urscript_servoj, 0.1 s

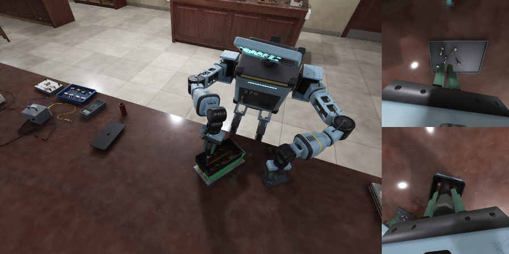R joints 124 21 -85 64 -98 90 -131, 672 -157 226, 21 -2 -98, -10 -100 0, 29. L joints 114 34 -100 85 -93 78 -101, 568 197 49, 0 0 -100, -44 90 0, 7. Torso joints 382. Base. Camera 1265 -18 1009, -65 -26 -72, -39 92 1
servoj([2.1653, 0.3615, -1.4878, 1.1250, -1.7050, 1.5757, -2.2856]) # right
rq_move(188) # right
servoj([1.9934, 0.5906, -1.7375, 1.4891, -1.6227, 1.3572, -1.7708]) # left
rq_move(239) # left
set_torso([0.382])
set_base([0.000, 0.000, 0.0000])

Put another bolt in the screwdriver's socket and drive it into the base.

servoj([2.1553, 0.3631, -1.4913, 1.1285, -1.7109, 1.5659, -2.2831]) # right
rq_move(211) # right
servoj([1.9929, 0.5897, -1.7375, 1.4869, -1.6220, 1.3573, -1.7720]) # left
rq_move(235) # left
